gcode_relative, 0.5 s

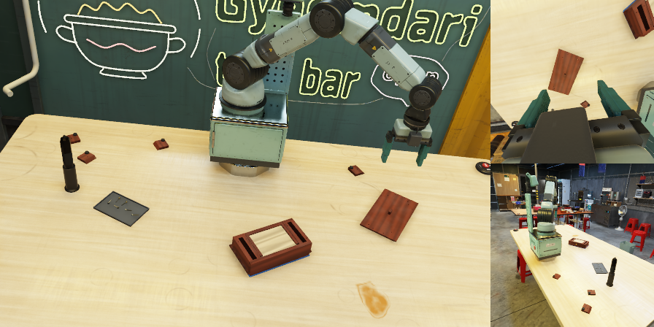R 289 452 1047, 0 0 -100, 0 -100 0, 94. Camera 1511 -35 1917, -79 2 -61, -4 99 9

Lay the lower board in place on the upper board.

G91 G1 X-7.1 Y4.6 Z-19.3 A0.0 B0.0 C-2.8 S54.0
